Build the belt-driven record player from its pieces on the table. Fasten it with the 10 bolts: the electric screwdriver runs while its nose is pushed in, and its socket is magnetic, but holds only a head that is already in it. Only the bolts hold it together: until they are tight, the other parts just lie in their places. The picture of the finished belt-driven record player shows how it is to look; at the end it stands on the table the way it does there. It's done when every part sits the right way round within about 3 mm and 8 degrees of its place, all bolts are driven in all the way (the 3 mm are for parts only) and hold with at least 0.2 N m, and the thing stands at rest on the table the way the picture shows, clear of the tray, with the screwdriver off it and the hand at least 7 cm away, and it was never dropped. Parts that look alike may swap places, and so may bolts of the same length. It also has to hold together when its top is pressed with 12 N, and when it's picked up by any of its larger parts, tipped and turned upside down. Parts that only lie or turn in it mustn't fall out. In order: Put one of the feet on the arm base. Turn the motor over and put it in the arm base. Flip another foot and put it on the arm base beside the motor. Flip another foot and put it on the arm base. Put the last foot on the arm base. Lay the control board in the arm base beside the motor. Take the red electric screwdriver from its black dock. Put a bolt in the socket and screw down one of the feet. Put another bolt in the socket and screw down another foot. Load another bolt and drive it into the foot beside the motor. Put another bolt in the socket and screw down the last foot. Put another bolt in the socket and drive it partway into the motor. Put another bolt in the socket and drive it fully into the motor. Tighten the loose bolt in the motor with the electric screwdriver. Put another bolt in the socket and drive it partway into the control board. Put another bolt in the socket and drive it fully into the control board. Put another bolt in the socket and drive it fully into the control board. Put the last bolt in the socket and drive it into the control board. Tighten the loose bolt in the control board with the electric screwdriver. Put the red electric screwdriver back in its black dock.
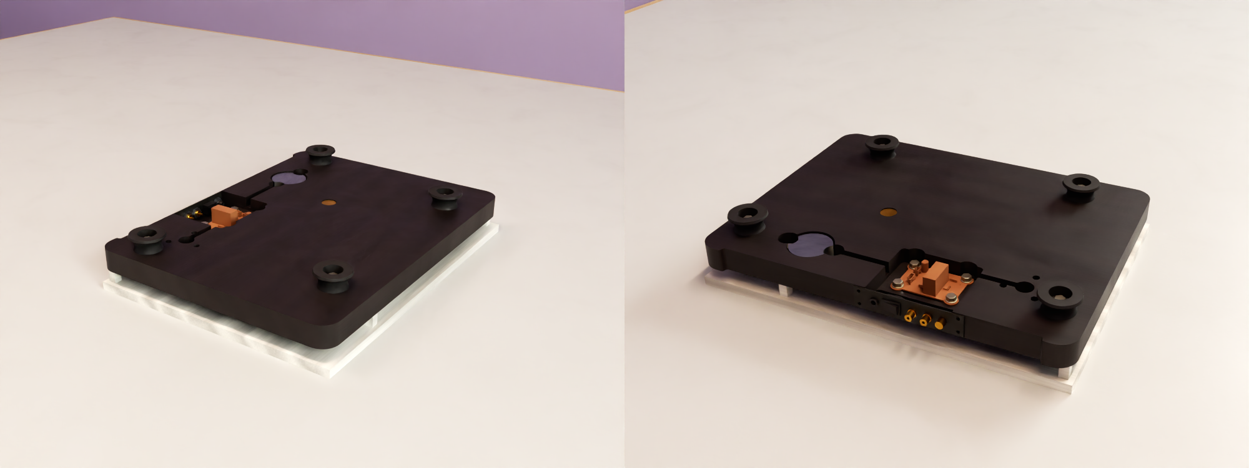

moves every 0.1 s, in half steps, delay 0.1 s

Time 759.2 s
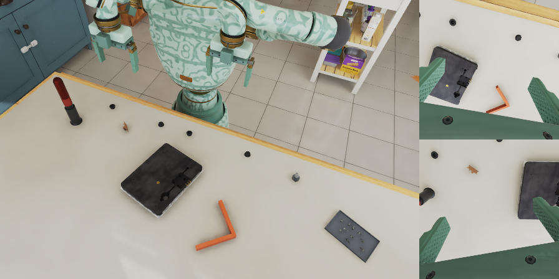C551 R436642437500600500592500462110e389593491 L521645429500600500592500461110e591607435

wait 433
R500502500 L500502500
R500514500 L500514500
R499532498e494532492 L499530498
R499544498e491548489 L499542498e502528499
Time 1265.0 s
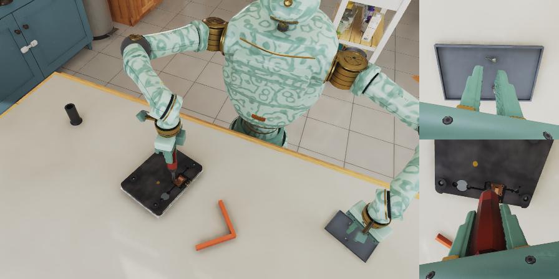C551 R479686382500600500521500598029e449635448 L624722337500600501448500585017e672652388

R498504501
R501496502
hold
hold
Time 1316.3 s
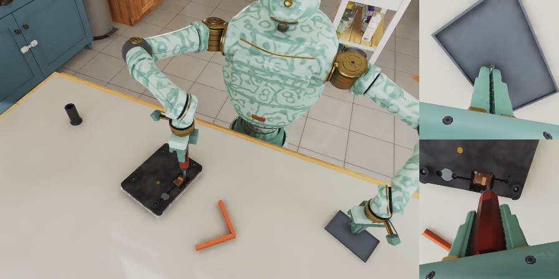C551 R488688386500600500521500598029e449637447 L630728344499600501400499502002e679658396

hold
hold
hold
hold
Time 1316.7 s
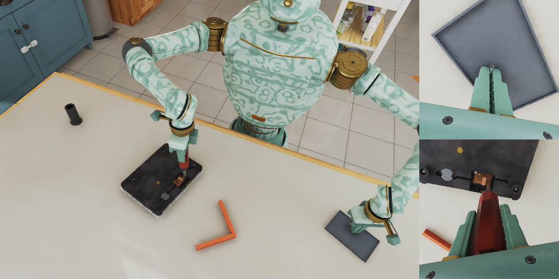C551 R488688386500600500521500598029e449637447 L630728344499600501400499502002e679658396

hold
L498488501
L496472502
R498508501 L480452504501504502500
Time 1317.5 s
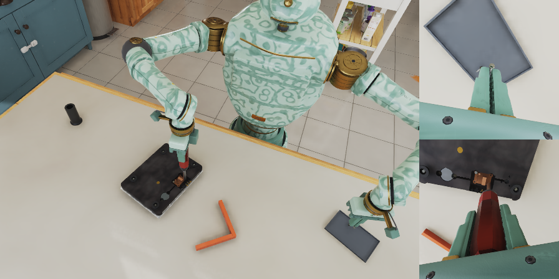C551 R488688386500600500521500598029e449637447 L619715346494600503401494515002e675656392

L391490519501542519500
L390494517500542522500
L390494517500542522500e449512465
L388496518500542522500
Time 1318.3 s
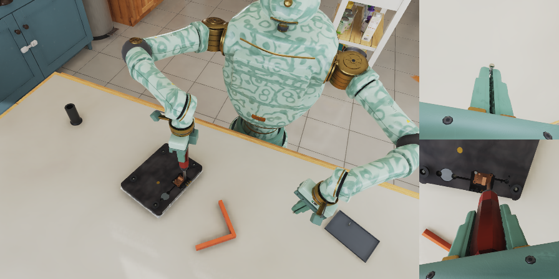C551 R488688386500600500521500598029e449637447 L569713355468594514438468572002e652664378

L393498518493538525500
L393498518491538525500
L392498521487538527500
L392498521488536529500
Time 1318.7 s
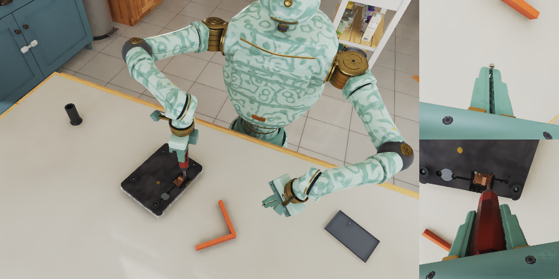C551 R488688386500600500521500598029e449637447 L549712359458589519464465586002e637668374

L392496521488536529500
L393498518484534528500
L395500519484532528500
L396500521482532529500
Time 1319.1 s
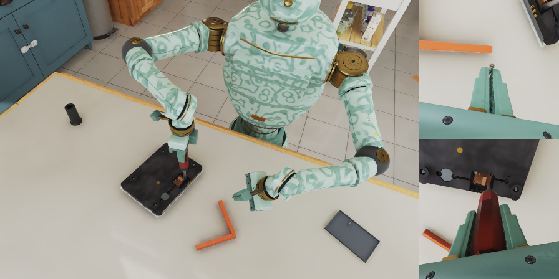C551 R488688386500600500521500598029e449637447 L523712364445580524500471596002e621672374

L396500521480532530500
L394500520480530530500
L395502519480530530500
L397508519481526527500
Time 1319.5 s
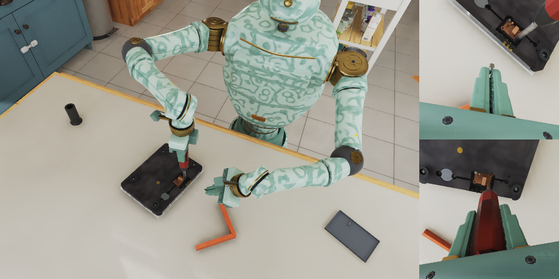C551 R488688386500600500521500598029e449637447 L503711369436572528525485596002e604676378

L398516516483520522500
L414528512489512515500
L436540507494504507500
L464536502497500503500
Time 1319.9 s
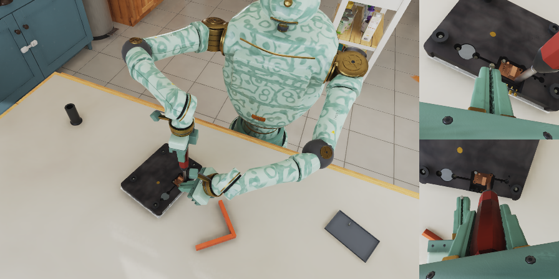C551 R488688386501600500521500598029e449637447 L481717372430565531539499592002e585677386

L486526497
L498516494
L498508496
hold
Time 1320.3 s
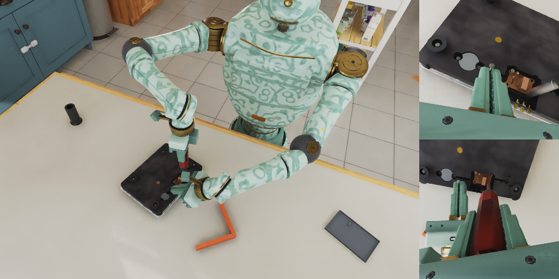C551 R488688386500600500521500598029e449637447 L479720372429564530539500592002e582677388

L501510497499498498500
L501510497
hold
hold
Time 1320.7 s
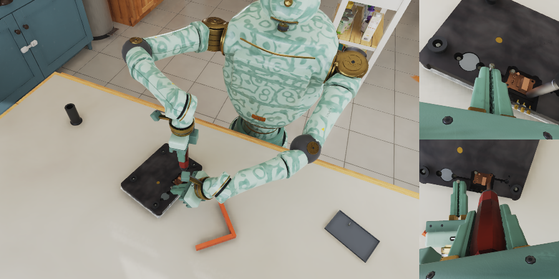C551 R488688386500600500521500598029e449637447 L479720372429564530539500592002e583677388

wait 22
R497504499
R497498499
R498490501
R498482501
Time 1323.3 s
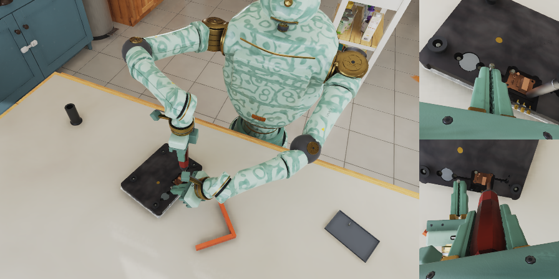C551 R488687386500600500521500598029e449636447 L479720372429564530539500592002e583677388

R498470501 L501508497
R501456502 L504492498500500500500
R505450502 L507472497504502505500
R516436502 L520444507508506514500
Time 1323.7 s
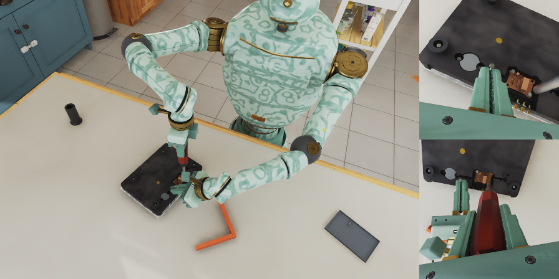C551 R488678386500600500521500598029e450632447 L480715372428561532540499592002e584677386

R529424503 L538428519512510523500
R546420502 L564436530517512530500
R560424503 L583458537521514535500
R570434508 L594474543522514537500
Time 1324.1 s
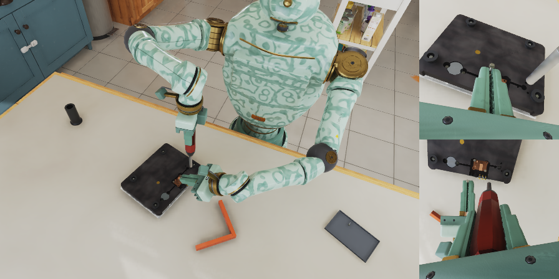C551 R497663386500600500521500598029e456622444 L492704377421543543547499588002e602685383

R580446510 L599480546519514535500
R584466511 L600486543518514534500e591566536
R583484511 L596492538517512530500
R564496508 L575496530513510521500
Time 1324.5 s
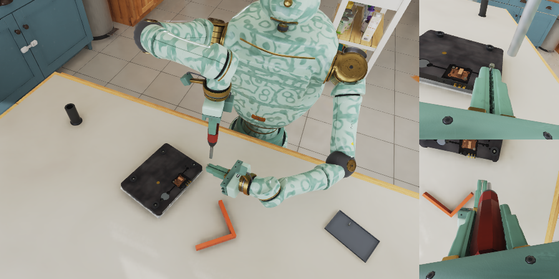C551 R516655388500600500522500598029e465617438 L515701387418515554555500583002e622698389

R542500507 L550498521507506512500
R521500504 L527500513
R509500501 L514502507
hold
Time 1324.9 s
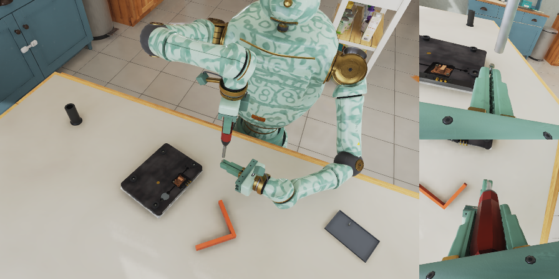C551 R521656389500600500521500598029e468617436 L520701389418511556557501582002e629701392

hold
R501498502
hold
hold
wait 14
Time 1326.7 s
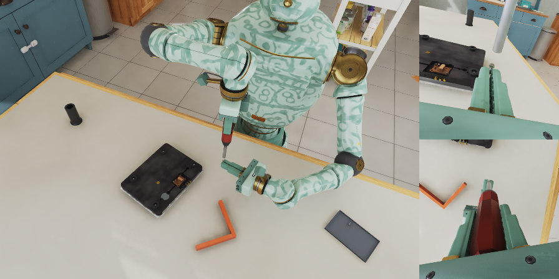C551 R521656389500600500521500598029e468617436 L520701389418511556557500582002e629701392

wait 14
R499502503
R499508503
R498514501
R498518501
R501516502 L501498502
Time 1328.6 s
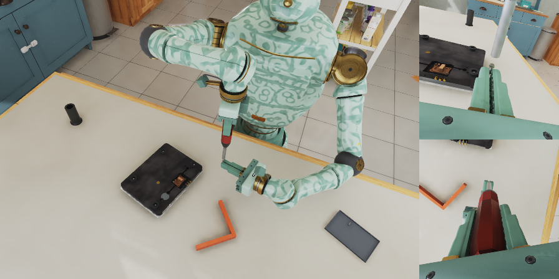C551 R520660389500600500521500598029e467620435 L520701389418511556557500582002e629701392

R501510502
R501506502
R500508500 L501496502500500500496
R500508500
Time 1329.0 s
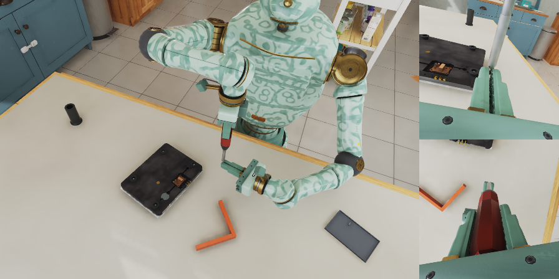C551 R520662389500600500521500598029e467621435 L520702389418512556557500582002e629701392

R501508502
R501510502 L501494502501500502509
R499508503
R499508503
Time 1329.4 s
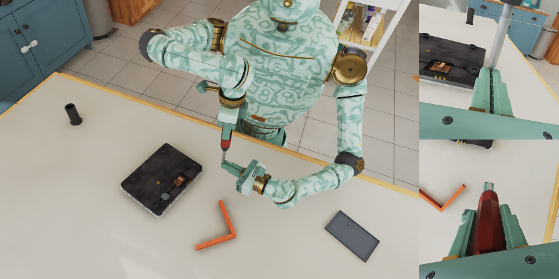C551 R520663389501600500521500598029e466622435 L520702389418512556557500582003e629701392

L501496502501500502509
R501502502 L501494502
R501500502
R501498502
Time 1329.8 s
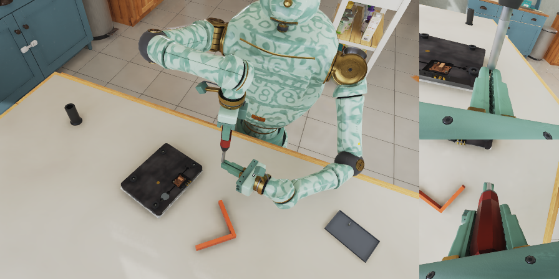C551 R520663389500600500521500598029e466622435 L520702389418512556557500582003e629701392

R501496502
R503496501
R502496499
hold
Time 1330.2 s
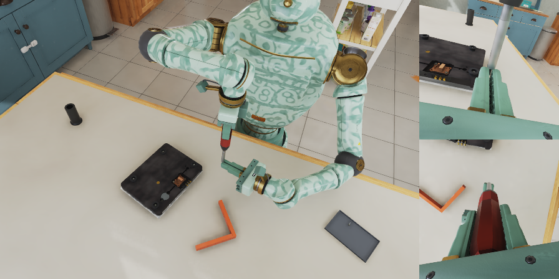C551 R520662389500600500521500598029e467621435 L520701389418512556557500582003e629701392

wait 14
R501496502
hold
hold
R502496499 L501500502500500500515
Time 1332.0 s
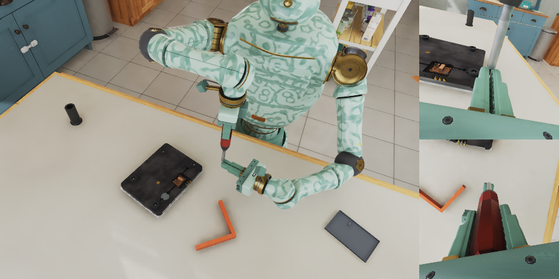C551 R520662389500600500521500598029e467621435 L520701389418511556557500582003e629701392

L501500502500500500508
R501496502 L501500502500500500497
L500500500500500500497
hold
